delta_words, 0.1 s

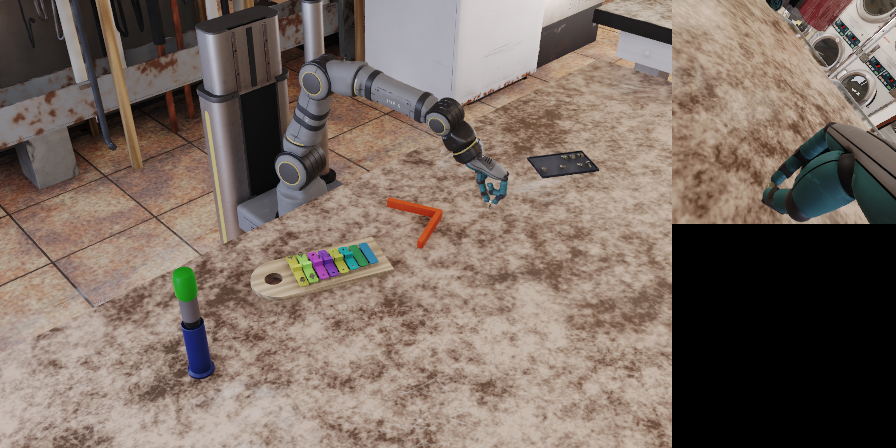R 311 893 1342, 4 100 3, 89 -2 -45, 0, tips 13 30 104, 13 49 106, 5 37 60. Base. Camera 967, -2 58 82, 100 3 0

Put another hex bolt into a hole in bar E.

R left 41 near 25 cw 5t500501501i500498499m500500500
